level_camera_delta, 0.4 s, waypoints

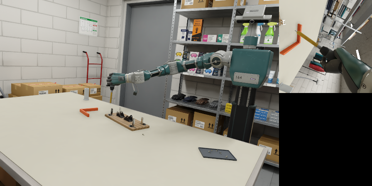R -199 207 1443, -73 26 63, -66 -5 -75, 0, tips 35 64 102, 20 39 66, 5 38 66, -10 35 60, -23 34 57. Base. Camera 420, 2 18 98, 100 -9 0

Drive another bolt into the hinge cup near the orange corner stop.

R494546508497507492500t500501499i500508491m500507493r499510496l501506492 B500500500
